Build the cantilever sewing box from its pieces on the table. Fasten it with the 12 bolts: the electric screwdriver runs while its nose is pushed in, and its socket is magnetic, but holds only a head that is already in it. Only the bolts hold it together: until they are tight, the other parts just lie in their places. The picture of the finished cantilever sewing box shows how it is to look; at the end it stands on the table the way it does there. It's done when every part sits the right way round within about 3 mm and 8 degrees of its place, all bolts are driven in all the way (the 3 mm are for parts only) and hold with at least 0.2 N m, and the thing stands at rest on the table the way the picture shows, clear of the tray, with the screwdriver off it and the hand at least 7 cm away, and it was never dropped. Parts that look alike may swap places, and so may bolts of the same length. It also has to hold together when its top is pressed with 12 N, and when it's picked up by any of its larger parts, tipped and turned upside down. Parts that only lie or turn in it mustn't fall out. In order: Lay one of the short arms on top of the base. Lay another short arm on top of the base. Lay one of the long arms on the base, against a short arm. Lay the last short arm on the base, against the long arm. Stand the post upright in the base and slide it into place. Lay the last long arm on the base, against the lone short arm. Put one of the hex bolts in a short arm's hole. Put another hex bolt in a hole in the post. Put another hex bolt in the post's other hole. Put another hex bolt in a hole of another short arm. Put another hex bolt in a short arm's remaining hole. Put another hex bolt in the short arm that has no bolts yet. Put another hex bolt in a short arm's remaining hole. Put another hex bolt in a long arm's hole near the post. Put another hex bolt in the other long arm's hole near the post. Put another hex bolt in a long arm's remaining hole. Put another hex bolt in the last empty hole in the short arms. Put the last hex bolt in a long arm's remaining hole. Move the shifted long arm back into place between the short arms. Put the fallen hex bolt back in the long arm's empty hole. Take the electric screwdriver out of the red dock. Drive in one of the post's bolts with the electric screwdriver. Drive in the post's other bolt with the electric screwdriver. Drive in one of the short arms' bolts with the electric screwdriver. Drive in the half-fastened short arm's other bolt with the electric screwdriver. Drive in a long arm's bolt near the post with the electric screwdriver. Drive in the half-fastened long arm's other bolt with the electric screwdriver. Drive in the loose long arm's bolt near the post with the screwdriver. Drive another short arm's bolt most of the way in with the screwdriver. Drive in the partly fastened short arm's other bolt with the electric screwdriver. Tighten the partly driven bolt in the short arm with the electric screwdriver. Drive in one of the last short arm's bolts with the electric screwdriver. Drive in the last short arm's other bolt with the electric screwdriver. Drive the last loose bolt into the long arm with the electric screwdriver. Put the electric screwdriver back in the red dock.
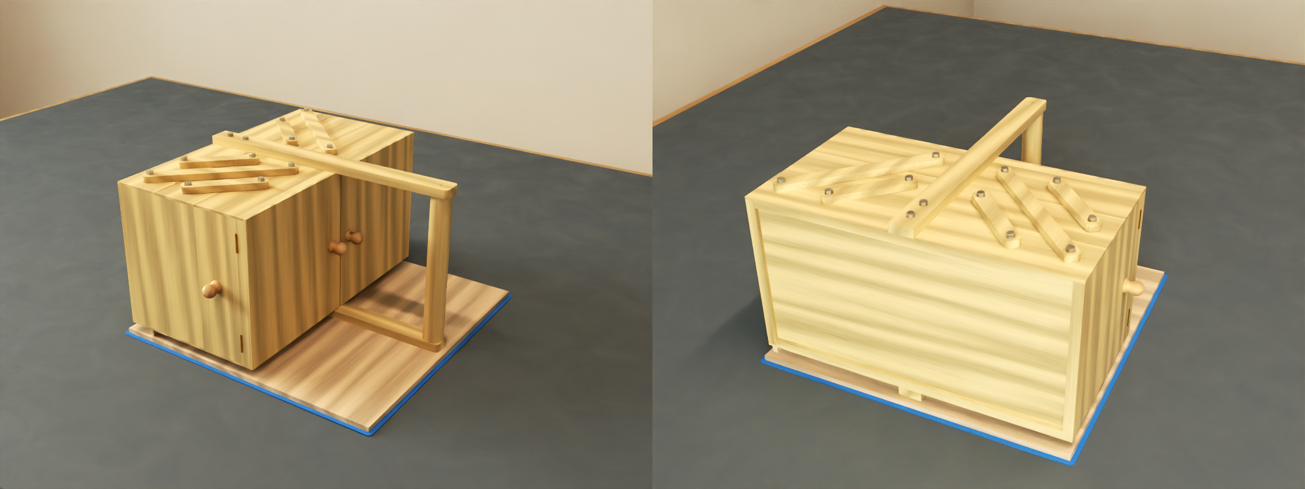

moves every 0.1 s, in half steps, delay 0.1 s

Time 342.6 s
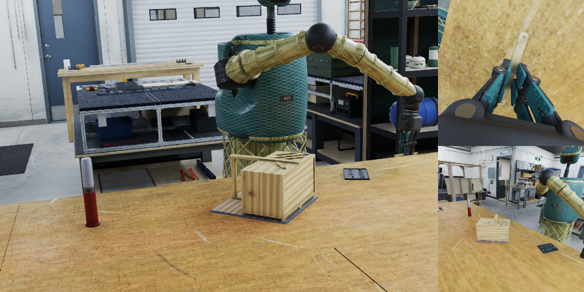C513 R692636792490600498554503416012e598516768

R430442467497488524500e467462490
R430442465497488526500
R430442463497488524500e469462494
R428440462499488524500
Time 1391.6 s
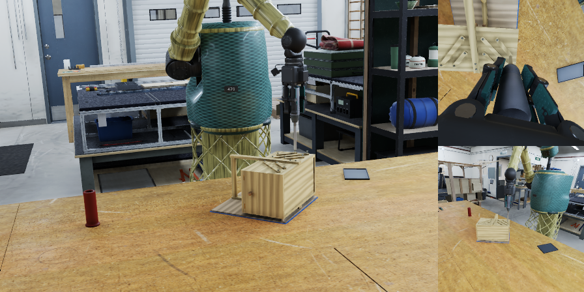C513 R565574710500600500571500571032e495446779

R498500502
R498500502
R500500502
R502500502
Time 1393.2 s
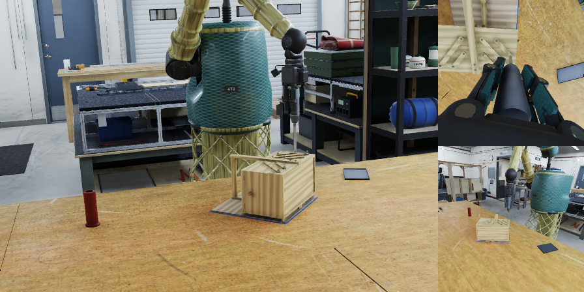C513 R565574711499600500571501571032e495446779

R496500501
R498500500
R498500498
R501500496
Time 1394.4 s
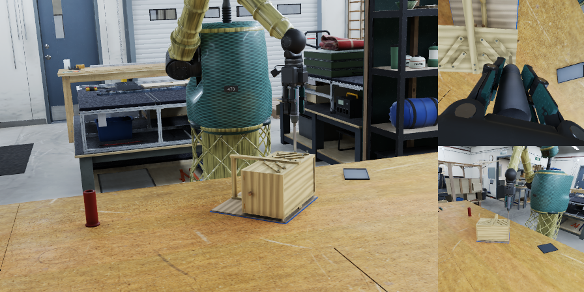C513 R565574711500600500571500571032e495446779

hold
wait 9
R500504500
R500506500
hold
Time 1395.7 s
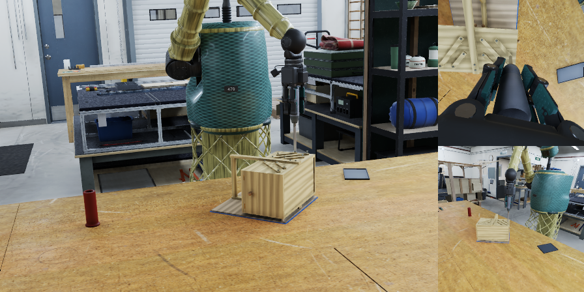C513 R565574711500600500571500571032e495446779

R500506500
hold
R500506500
R500508500
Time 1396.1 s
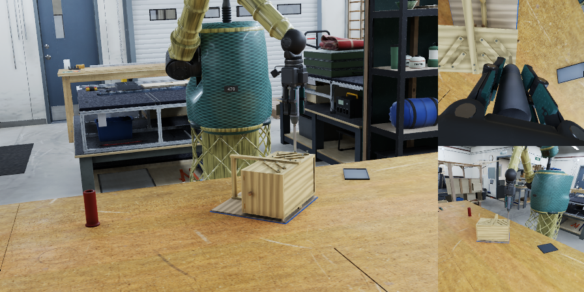C513 R565575711500600500571500571032e495447779

hold
hold
hold
hold
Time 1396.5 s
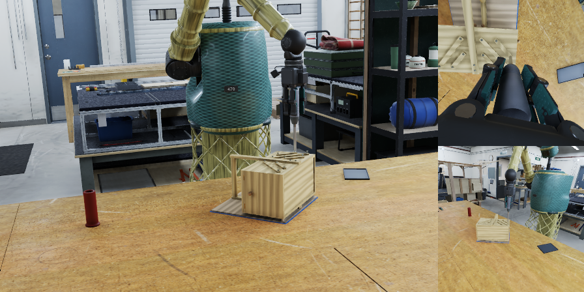C513 R565575711500600500571500571032e495447778

R500508500
hold
hold
hold
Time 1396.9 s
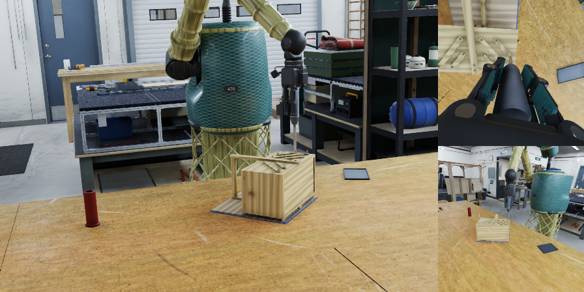C513 R565575711500600500571500571032e495447778

R500508500
hold
hold
hold
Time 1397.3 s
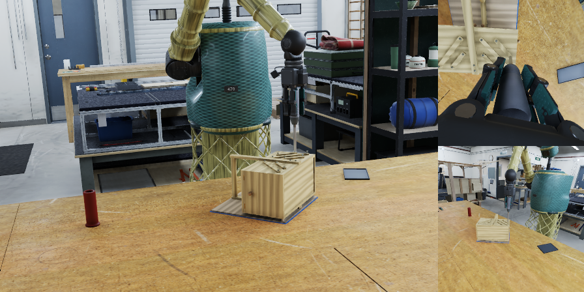C513 R565576711500600500571500571032e495447778

hold
R500508500
hold
hold
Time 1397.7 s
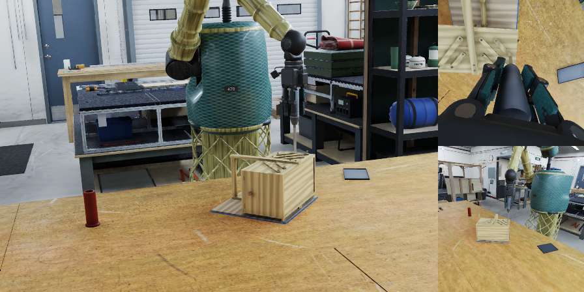C513 R565576711500600500571500571032e495447778

hold
R500508500
hold
hold
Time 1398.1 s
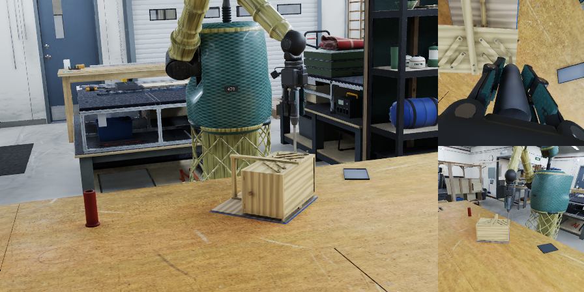C513 R565576711500600500571500571032e495447778

hold
hold
R500508500
hold
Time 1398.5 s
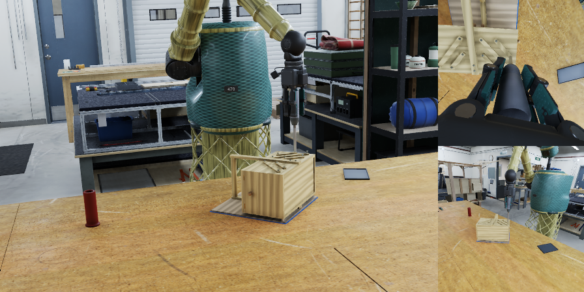C513 R565576711500600500571500571032e495447778

hold
hold
hold
hold
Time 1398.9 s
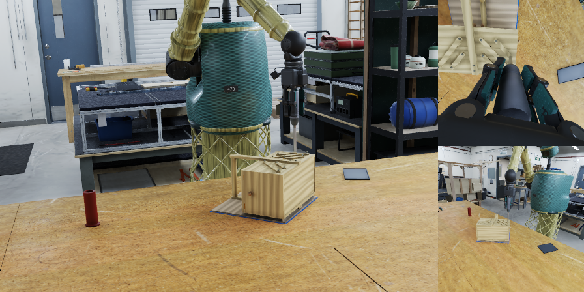C513 R565576711500600500571500571032e495447778

R500508500
hold
hold
hold
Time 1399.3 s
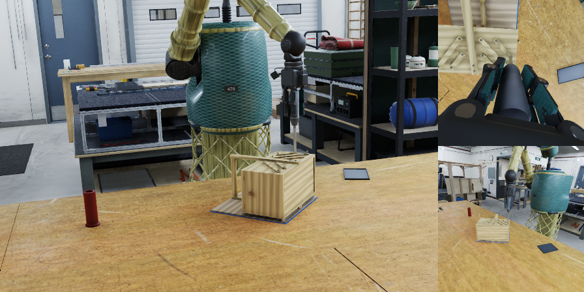C513 R565576711500600500571500571032e495447778

R500508500
hold
hold
hold
